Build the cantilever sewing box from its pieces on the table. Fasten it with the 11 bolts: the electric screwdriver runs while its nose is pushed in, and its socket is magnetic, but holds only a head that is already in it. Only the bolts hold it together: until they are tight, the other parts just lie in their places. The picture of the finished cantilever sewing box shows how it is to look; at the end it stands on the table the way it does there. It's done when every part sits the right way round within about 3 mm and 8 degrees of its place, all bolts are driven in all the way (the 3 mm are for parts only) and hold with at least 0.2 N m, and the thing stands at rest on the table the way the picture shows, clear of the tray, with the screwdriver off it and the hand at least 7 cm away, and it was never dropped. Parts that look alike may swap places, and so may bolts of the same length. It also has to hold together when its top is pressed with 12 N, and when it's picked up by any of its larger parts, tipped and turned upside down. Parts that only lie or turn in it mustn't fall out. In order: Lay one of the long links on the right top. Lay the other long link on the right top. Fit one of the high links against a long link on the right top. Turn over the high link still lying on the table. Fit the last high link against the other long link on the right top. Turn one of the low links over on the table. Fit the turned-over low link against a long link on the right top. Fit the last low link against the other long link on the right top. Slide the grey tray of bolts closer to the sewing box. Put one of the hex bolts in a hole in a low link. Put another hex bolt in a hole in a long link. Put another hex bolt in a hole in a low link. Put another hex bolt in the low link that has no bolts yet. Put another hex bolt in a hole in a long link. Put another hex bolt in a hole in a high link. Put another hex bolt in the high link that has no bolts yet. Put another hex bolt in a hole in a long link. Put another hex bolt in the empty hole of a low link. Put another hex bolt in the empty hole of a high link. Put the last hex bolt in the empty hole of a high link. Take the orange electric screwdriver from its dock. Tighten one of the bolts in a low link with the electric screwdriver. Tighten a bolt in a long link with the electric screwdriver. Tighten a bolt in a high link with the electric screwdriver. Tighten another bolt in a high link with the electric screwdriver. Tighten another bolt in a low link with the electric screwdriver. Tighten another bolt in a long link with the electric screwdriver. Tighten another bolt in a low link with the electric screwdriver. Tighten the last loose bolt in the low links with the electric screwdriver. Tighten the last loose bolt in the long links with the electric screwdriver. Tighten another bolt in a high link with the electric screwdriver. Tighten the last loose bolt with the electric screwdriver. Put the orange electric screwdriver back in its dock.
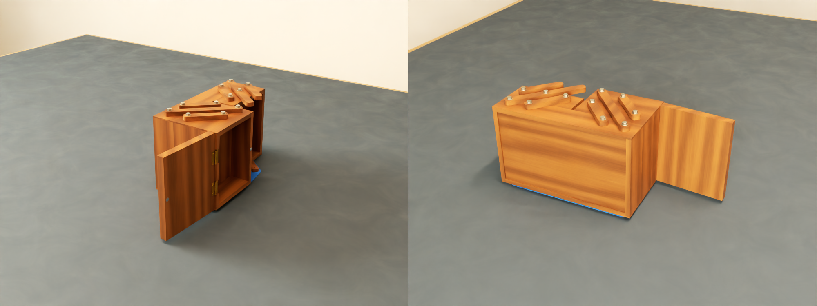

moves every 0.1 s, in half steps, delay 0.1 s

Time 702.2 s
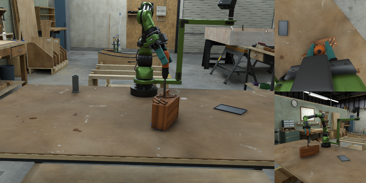C514 R539543554547584473452498412035e517485646

hold
hold
hold
hold
R500510500
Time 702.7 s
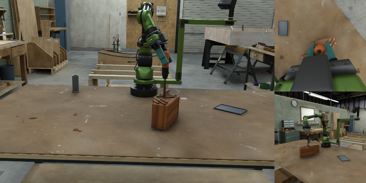C514 R539543554547584473452498412035e517485646

R501502498
R501494498
R501492498
R501490498
R500482500
